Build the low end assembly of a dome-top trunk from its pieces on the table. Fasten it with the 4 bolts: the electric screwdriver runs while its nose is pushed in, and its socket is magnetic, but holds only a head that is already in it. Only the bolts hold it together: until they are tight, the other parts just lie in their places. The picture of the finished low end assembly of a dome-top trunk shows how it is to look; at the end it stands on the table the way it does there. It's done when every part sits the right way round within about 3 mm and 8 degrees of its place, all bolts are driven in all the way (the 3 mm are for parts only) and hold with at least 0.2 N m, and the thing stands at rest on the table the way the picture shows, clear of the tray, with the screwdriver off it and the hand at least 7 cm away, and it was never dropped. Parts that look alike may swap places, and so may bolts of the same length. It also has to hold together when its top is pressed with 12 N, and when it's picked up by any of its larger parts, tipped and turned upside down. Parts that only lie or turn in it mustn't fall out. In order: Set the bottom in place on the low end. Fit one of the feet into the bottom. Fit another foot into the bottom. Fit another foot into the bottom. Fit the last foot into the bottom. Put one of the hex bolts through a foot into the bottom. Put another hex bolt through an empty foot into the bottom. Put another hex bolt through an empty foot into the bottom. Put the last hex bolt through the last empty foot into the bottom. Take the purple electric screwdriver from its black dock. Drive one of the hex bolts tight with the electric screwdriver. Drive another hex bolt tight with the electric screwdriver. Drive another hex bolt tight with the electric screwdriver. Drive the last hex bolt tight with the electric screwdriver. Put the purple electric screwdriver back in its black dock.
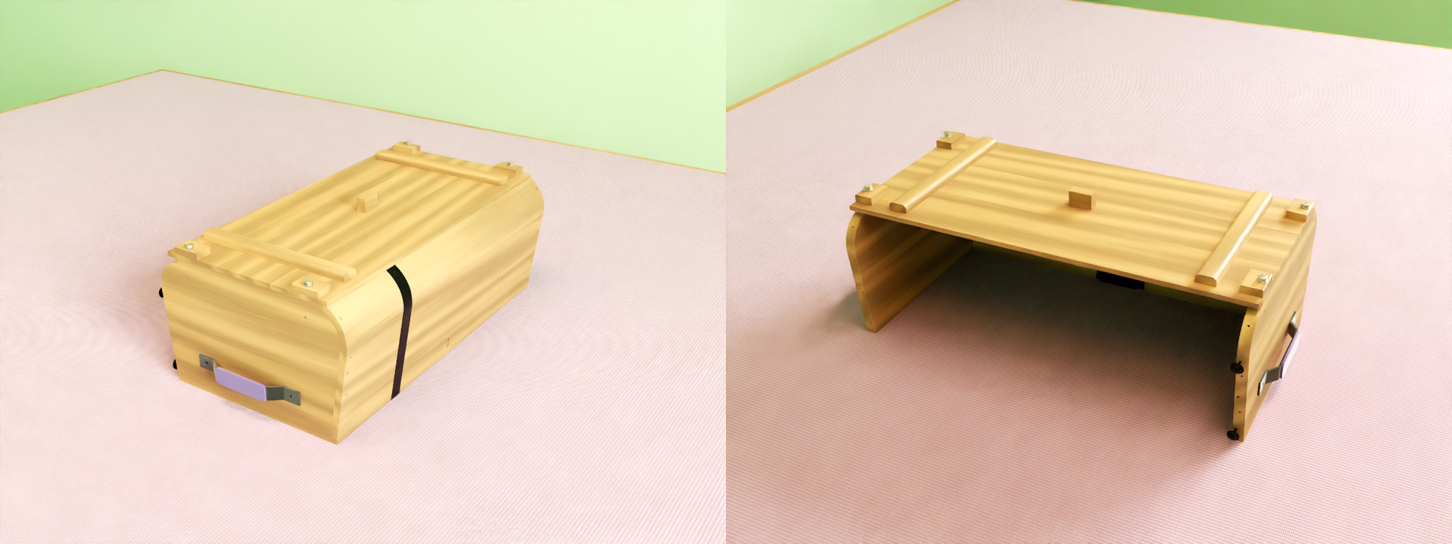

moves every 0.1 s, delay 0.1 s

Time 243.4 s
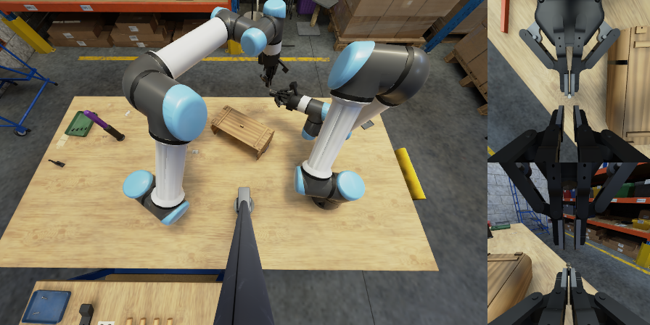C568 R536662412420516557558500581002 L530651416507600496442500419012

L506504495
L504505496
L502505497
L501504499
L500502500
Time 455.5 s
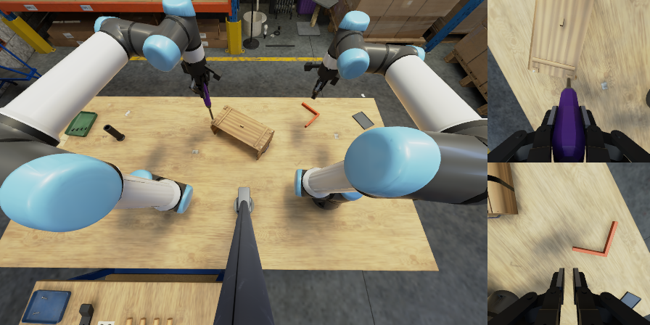C568 R583648394499600500557501582011 L457633383501600500466500406028

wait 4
L500500500
L500503500
L500504500
L500504500
L500505500
hold
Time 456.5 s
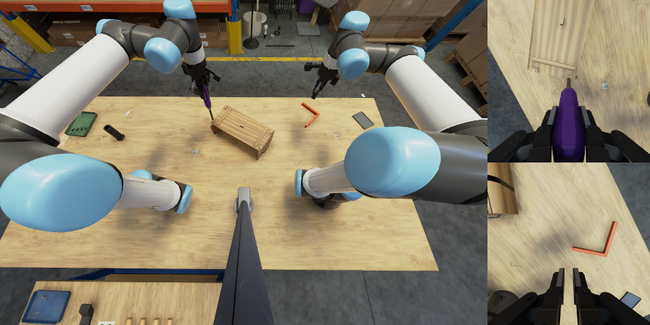C568 R583648394499600500557501582011 L457634383501600500466501406028

hold
hold
L500504499
hold
L501503500
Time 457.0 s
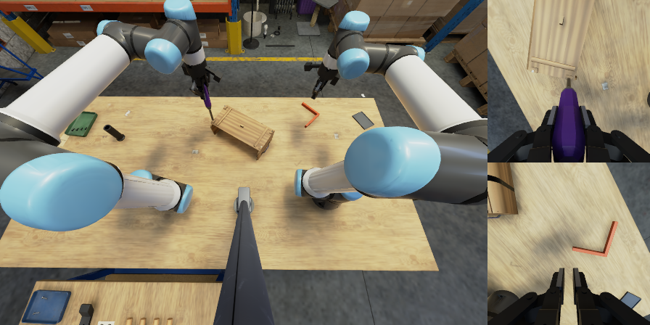C568 R583648394499600500557501582011 L457635383501600500466500406028

L500504500
L500504500
hold
L500504500
hold
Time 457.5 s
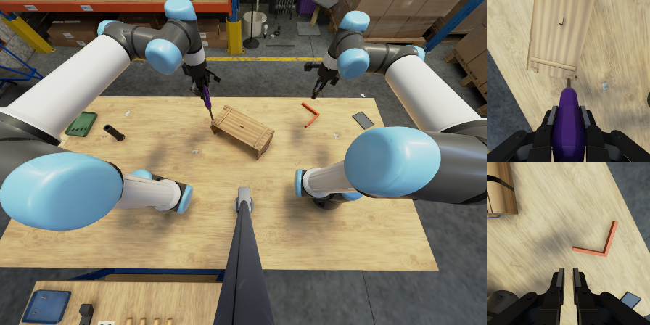C568 R583648394499600500557501582011 L457635383501600500466500406028

L500504500
hold
L500504500
L500505500
hold
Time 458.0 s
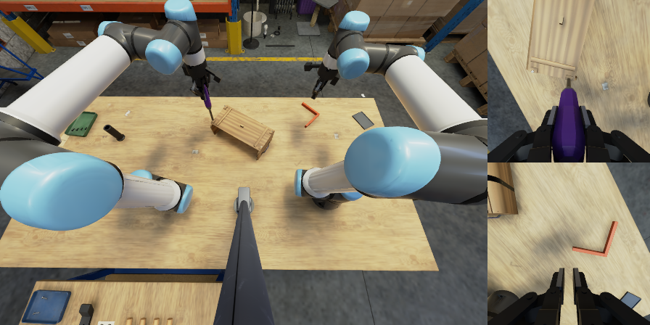C568 R583648394499600500557501582011 L457636383501600500466500406028

hold
hold
hold
hold
L500505500
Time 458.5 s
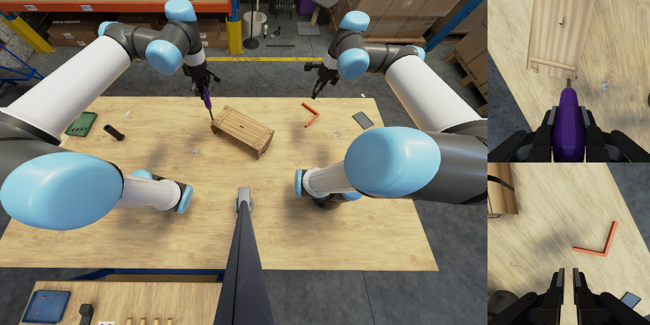C568 R583648394499600500557501582011 L457636383501600500466500406028

hold
hold
hold
hold
hold
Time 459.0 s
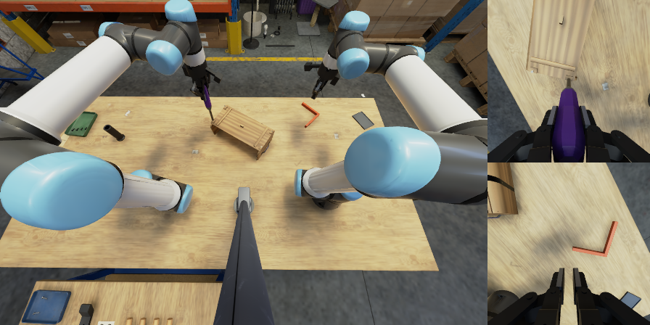C568 R583648394499600500557501582011 L457636383501600500466500406028

hold
hold
L500505500
hold
hold
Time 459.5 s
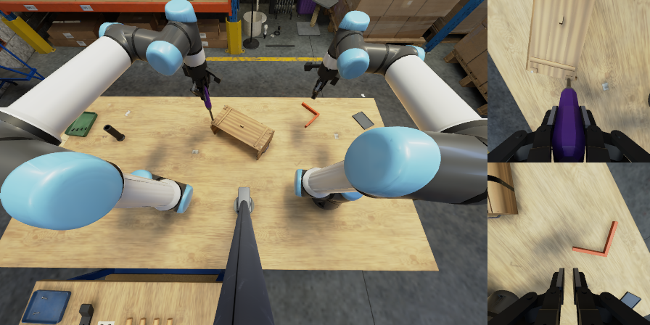C568 R583648394499600500557501582011 L457637383501600500466500406028

hold
hold
hold
hold
hold
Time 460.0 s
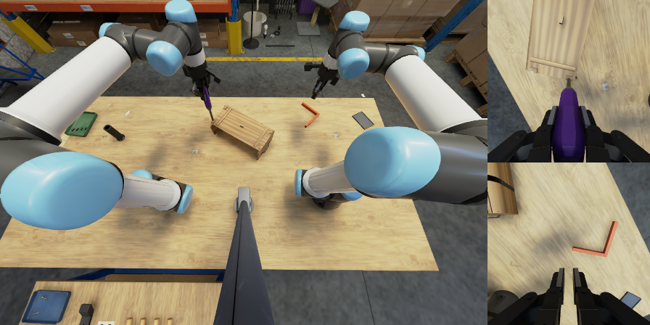C568 R583648394499600500557501582011 L457637383501600500466500406028

hold
L501504499
hold
L500504500
hold
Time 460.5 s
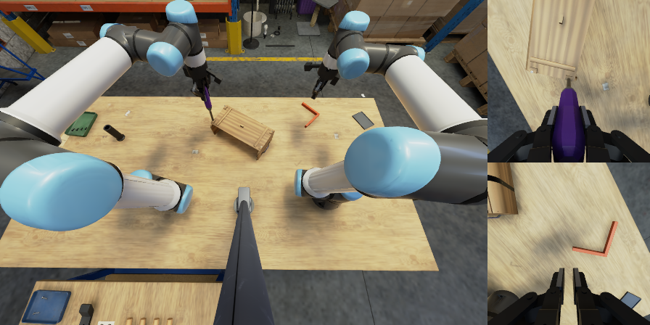C568 R583648394499600500557501582011 L457637383501600500466500406028

L500504500
hold
L500504500
L500504500
hold
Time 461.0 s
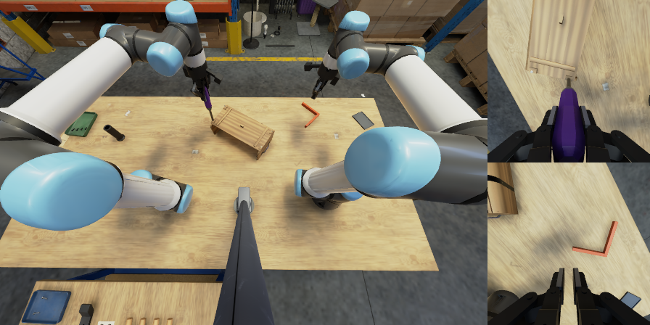C568 R583648394499600500557501582011 L457637383501600500466500406028

hold
hold
hold
hold
hold
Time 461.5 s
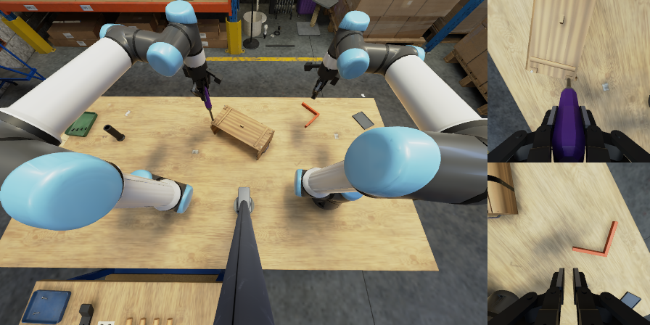C568 R583648394499600500557501582011 L457637383501600500467500406028

hold
hold
L500504500
hold
hold
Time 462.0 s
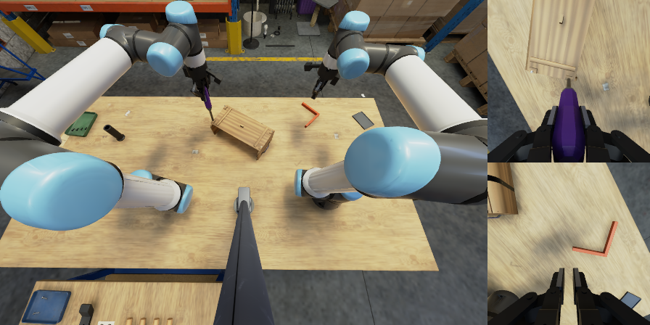C568 R583648394499600500557501582011 L457637383501600500466500406028

L500504500
hold
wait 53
L502504503498500501500
L504504509494500502500
L505505514491500503500
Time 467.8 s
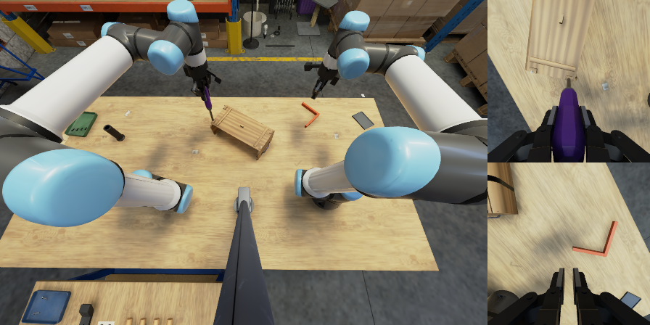C568 R583648394499600500557501582011 L458637384500600497466497406028

L506505517489500504500
L507506519488500504500
L507507519488500504500
L507507519488500504500
L506507519488500504500
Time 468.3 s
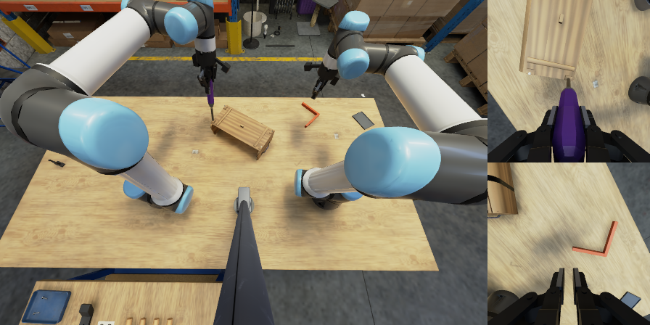C568 R583648394499600500557500582011 L461638394492596475467474409028

L505508519488499504500
L505509518489499504500
L505504515491500504500
L504494511494500503500
L504483505500500500500
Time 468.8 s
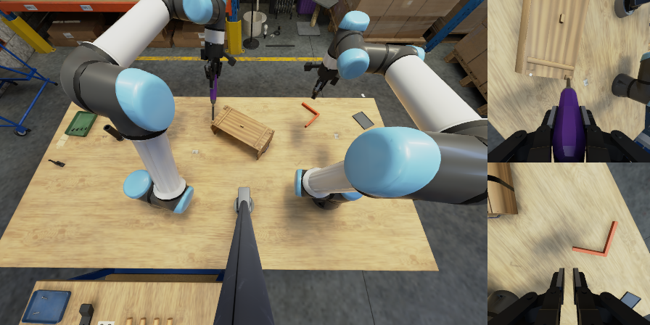C568 R583648394499600500557500582011 L464640403485588455471453417028

L504479502506500497500
L505478502513500495500
L506479504519500493500
L506480505522500493500
R500500500 L506483505521500493500
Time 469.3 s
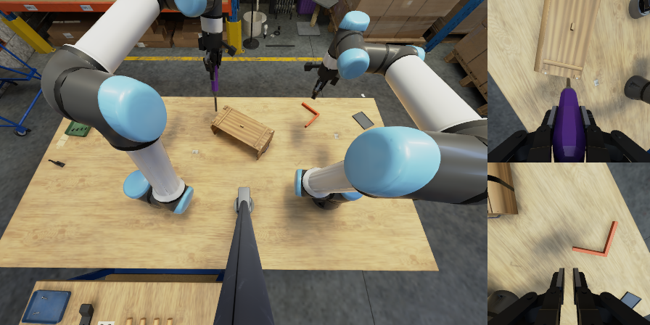C568 R583648394499600500557501582011 L467629405493596475468474409028

L505489504518500494500
L504495503514500495500
L502502502509500497500
L501507501
L500508501
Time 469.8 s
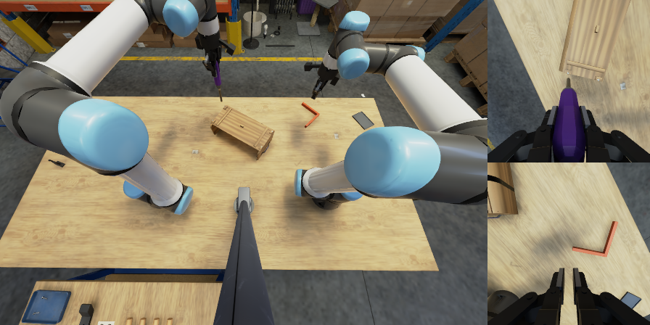C568 R583648394499600500557501582011 L469627406501600500467500406028

hold
hold
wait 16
L500500499
L501501499
L503503499
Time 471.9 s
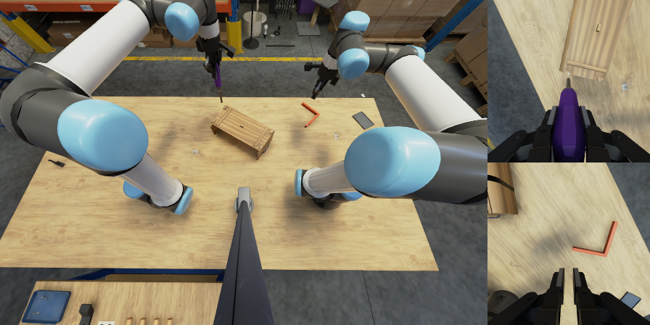C568 R583648394499600500557501582011 L469629406501600500467500406028

L503504499
L503504498
L503503498
L503503499
L503504499
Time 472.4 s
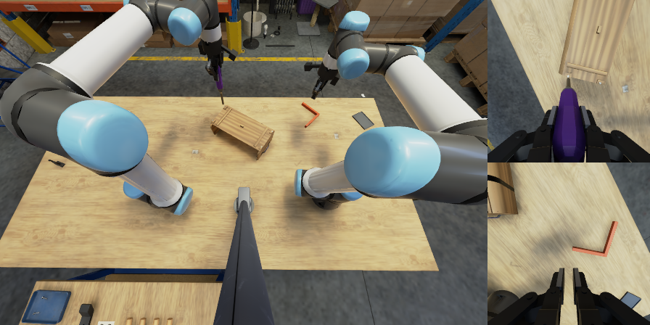C568 R583648394499600500557501582011 L470631405501600500467500406028

L503504499
L503503498
L503503498
hold
hold
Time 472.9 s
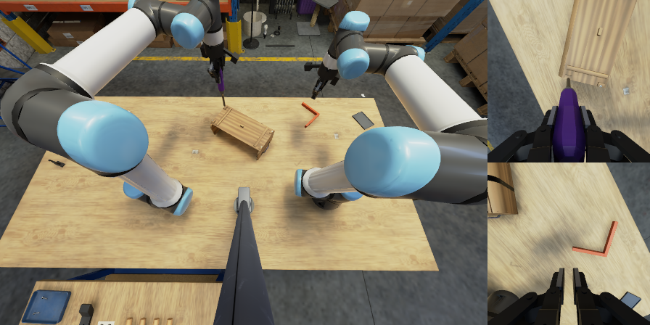C568 R583648394499600500557501582011 L472633405501600500467500406028

hold
hold
hold
hold
hold
hold
L500498501
hold
hold
L500499500
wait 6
L500502500
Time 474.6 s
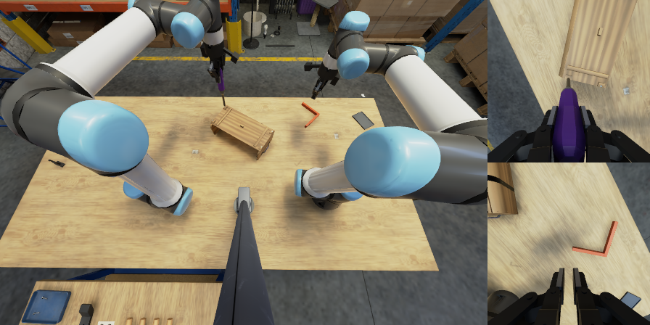C568 R583648394499600500557501582011 L472633405501600500467500406028

L500504500
L500505500
L500505500
L500505500
hold
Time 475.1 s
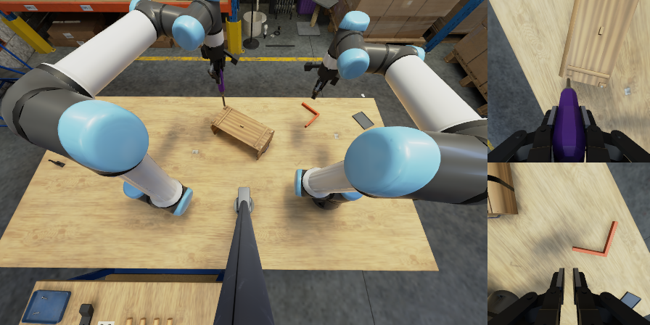C568 R583648394499600500557501582011 L472635405501600500467501406028

hold
L500504500
hold
hold
L500504500
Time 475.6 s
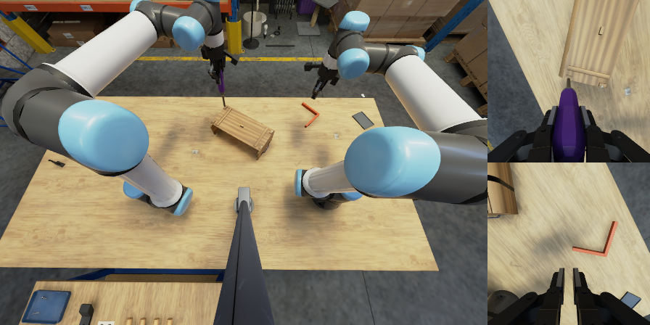C568 R583648394499600500557501582011 L472635405501600500467500406028

hold
L500504500
L500504499
hold
L500504500
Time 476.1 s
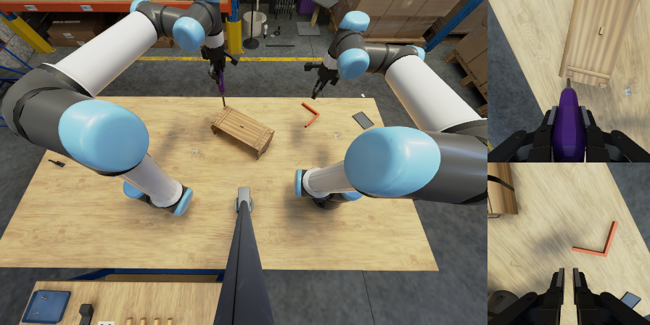C568 R583648394499600500557501582011 L472636405501600500467500406028

hold
L500505500
hold
hold
hold
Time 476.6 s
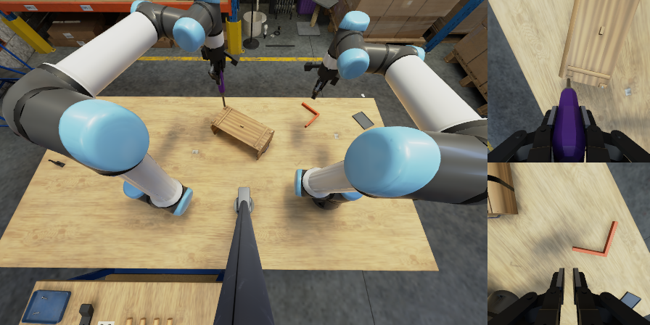C568 R583648394499600500557501582011 L472636405501600500467500406028

hold
hold
L500504499
hold
L500505500
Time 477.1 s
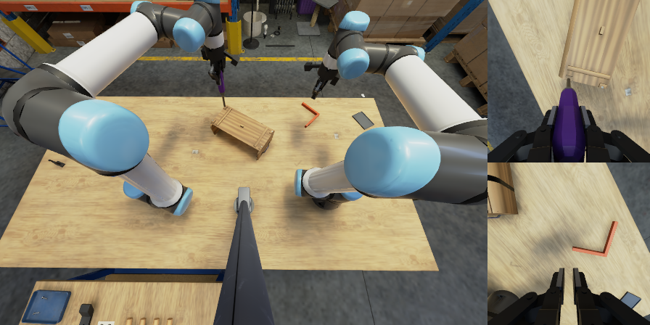C568 R583648394499600500557501582011 L472636405501600500467500406028

hold
L500504500
hold
hold
L500505499
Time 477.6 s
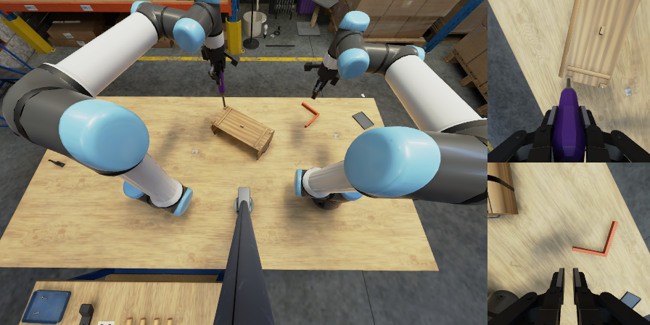C568 R583648394499600500557501582011 L472636405501600500467500406028

hold
hold
L500504500
hold
L500505500
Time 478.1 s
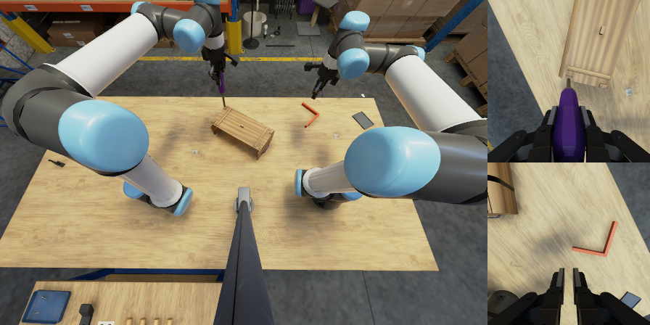C568 R583648394499600500557501582011 L472636405501600500467500406028

hold
hold
hold
hold
L500505500
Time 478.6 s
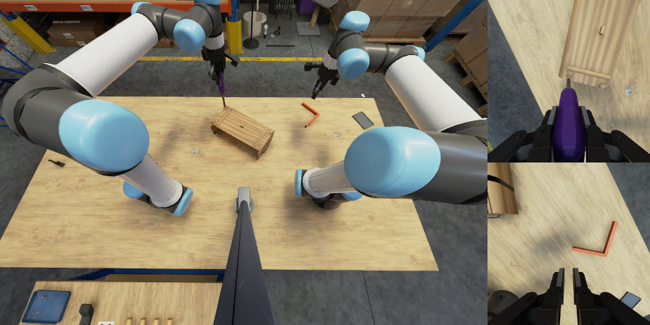C568 R583648394499600500557501582011 L472637405501600500467500406028

hold
hold
hold
hold
hold
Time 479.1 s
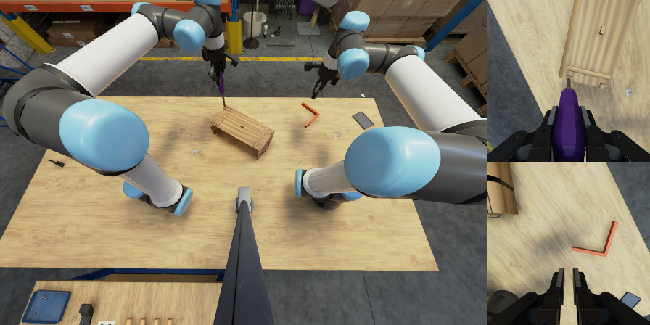C568 R583648394499600500557501582011 L472637405501600500467500406028

hold
hold
L500505499
hold
L500504500
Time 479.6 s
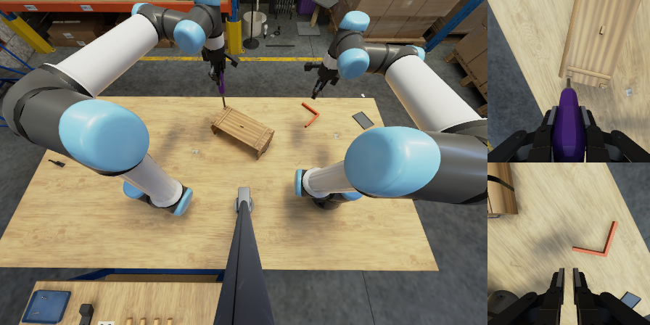C568 R583648394499600500557501582011 L472637405501600500467500406028

hold
hold
hold
hold
hold
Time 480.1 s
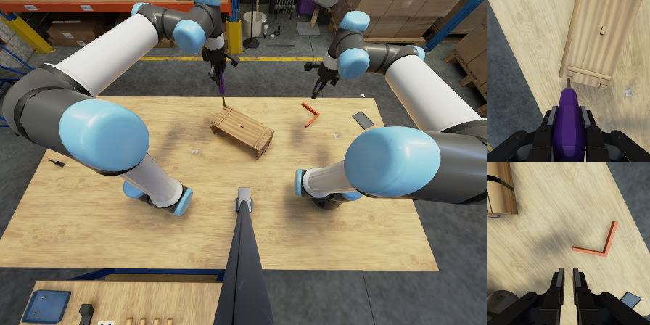C568 R583648394499600500557501582011 L472637405501600500467500406028

hold
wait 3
L500505499
hold
L500504500
L500504500
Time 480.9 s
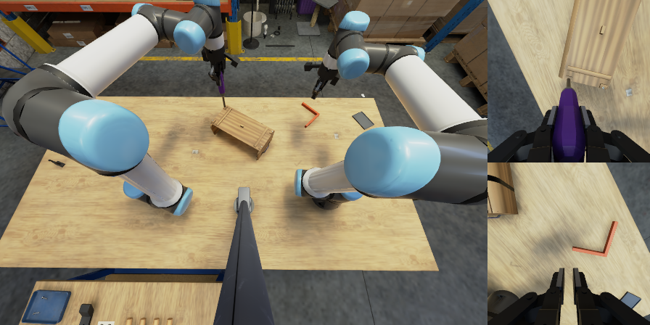C568 R583648394499600500557501582011 L472637405501600500467501406028

hold
hold
hold
hold
hold
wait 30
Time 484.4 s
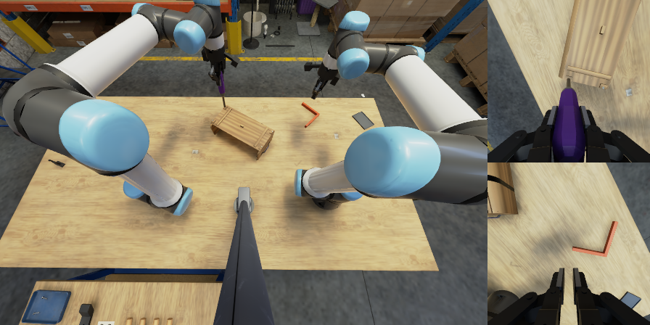C568 R583648394499600500557501582011 L472637405501600500467500406028

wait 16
L499504498
L497503493504500498500
L495503487508500497500
L495503482511500497500
L494505480511500496500
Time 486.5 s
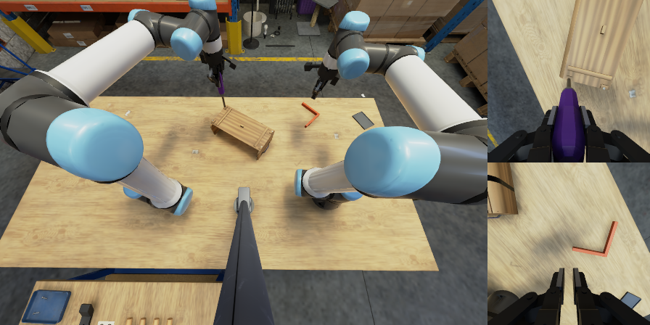C568 R583648394499600500557501582011 L471637403504600507467508406028

L493505480511500496500
L492506481511500496500
L492506481512501496500
L492508481512500496500
L492508481512500496500
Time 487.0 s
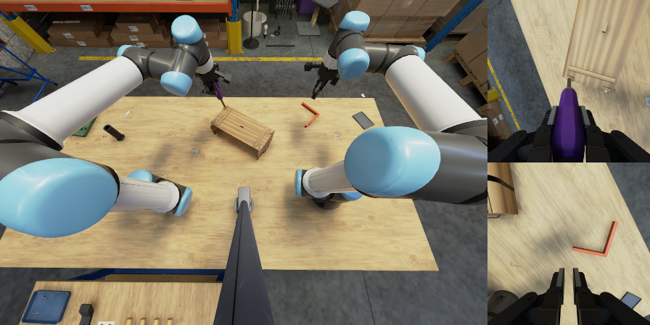C568 R583648394499600500557501582011 L467639392512595530468532411027

L493505483511500497500
L495497487507500498500
L499487491504499499500
L507480494501500500500
L516478495498500501500
